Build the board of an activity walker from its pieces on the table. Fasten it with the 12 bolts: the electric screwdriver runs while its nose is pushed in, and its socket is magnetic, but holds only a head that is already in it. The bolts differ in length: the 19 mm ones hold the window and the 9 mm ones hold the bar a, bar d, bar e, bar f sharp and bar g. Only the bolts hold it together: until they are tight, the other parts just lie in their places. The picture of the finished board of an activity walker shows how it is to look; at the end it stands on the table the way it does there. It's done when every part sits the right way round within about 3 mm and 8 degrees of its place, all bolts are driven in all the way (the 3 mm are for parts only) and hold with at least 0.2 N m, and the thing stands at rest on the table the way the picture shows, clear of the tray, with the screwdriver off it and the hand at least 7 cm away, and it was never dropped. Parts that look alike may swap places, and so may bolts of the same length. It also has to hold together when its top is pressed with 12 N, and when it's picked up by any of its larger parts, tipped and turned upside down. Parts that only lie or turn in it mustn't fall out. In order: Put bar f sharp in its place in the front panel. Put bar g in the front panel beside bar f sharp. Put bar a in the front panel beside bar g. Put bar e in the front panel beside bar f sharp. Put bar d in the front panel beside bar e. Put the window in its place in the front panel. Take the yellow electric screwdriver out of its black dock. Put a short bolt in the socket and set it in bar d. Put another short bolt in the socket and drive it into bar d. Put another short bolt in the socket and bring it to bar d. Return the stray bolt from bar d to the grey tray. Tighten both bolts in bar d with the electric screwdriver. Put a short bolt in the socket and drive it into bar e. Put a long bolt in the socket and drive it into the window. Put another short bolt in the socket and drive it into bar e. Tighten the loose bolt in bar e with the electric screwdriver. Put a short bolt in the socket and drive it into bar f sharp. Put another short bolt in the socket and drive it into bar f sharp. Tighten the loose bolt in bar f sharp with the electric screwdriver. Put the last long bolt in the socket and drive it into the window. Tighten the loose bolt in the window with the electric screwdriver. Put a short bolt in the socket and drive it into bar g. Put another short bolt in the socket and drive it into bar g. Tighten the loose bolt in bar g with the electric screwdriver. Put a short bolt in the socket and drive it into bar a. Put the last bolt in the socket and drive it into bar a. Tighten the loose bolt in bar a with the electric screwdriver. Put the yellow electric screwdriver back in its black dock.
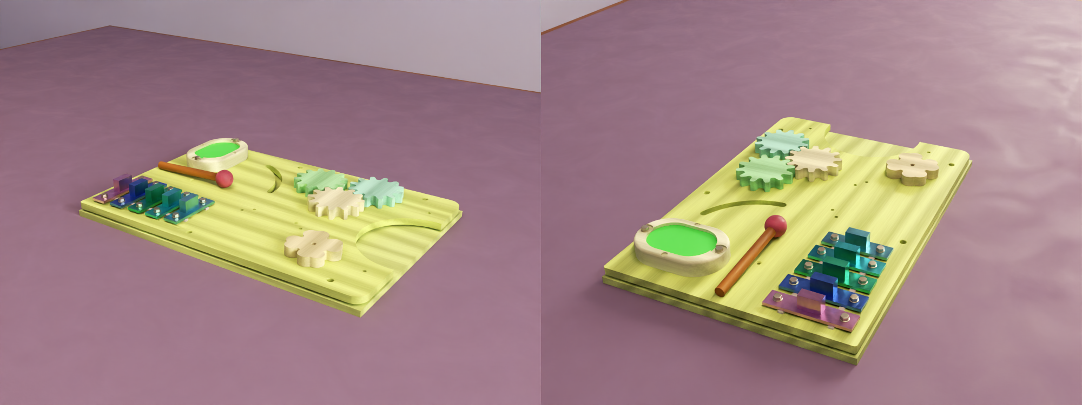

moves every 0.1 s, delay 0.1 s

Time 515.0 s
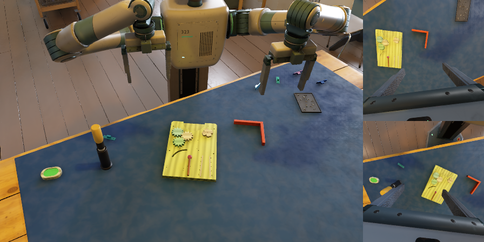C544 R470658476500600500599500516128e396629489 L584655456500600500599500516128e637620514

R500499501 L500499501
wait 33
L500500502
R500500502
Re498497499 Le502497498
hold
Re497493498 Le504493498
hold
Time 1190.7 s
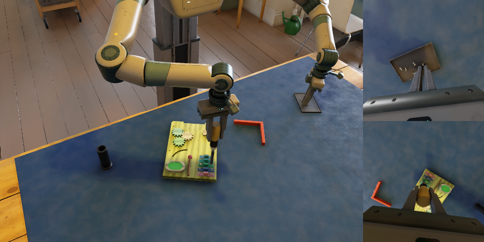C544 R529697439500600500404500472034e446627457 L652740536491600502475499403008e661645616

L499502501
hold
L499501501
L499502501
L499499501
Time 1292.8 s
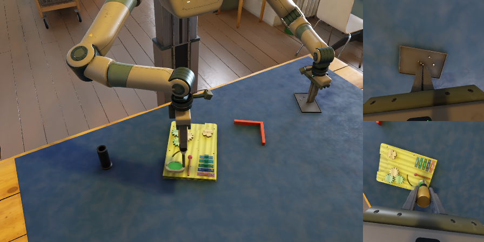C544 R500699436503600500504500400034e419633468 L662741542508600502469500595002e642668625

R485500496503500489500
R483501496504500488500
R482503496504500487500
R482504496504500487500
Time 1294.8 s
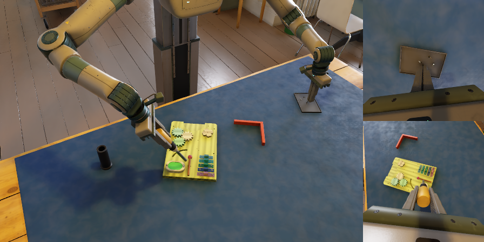C544 R488695435545588514507513401034e394627482 L661739542508600502469501595002e642667625

R552490545 L452481477495500515500
R554491546500500501500 L439489471494500519500
R554490547500500501500 L432493468493500522500
R553490548500500502500 L430494468493500523500
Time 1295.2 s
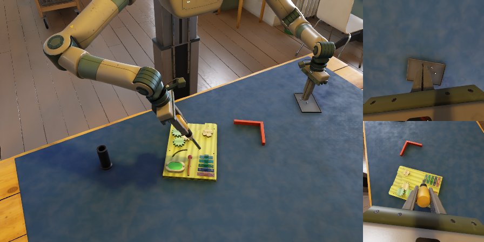C544 R504692448543590513507512401034e400630479 L648732536495600498469501595002e641670622

R552490548 L431494468492500523500
R553490548499500502500 L431494467492500523500
R553489547 L431494467492500523500
R553489547499500502500 L431494467492500523500
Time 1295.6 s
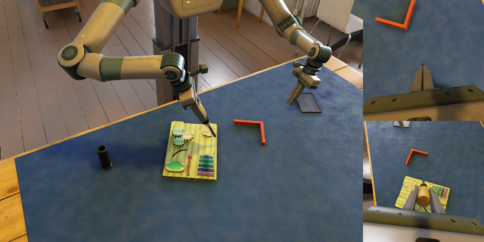C544 R521689463540591513506511401034e412637474 L626731525470595490469500595002e633676616

R554489546500500502500 L431493467492500522500
R554489547500500502500 L431493467492500522500
R553489547499500502500 L431493467493500522500
R549490546499500502500 L433493468493500522500
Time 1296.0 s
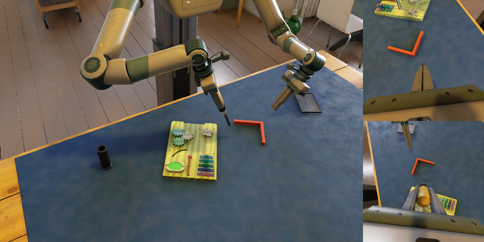C544 R539687478538592512506511401034e431644469 L604729514448583482469500595002e623683609

R543491541e562509494 L438492470493500521500
R534493532500500501500 L446492475494500517500
R522494521 L458491480496500512500
R513496513 L470492487497500507500
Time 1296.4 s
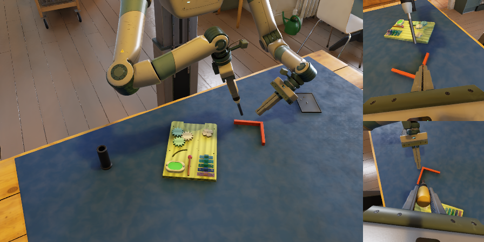C544 R554684491536593511505510401034e451648467 L583727505430567477469500595002e613689603

R506497507 L482494493
R503498505 L490496497
R502498504 L494497500
R502498504 L496498500
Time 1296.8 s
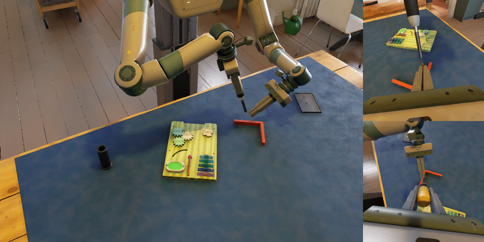C544 R557683494536593511505510401034e456649467 L576725501426562476469500595002e608690600

L497498501
R501498503 L497498500
R501498503 L497497500
R501498503 L497497500
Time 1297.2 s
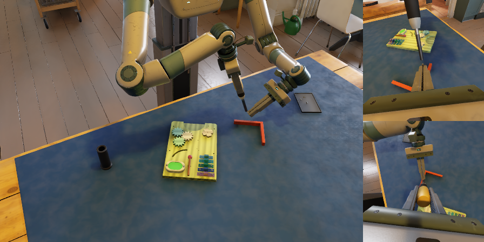C544 R558683495536593511505510401034e457649467 L575725501426562476469500595002e608690600

R501497503 L497497501
hold
L498499501
R500498502
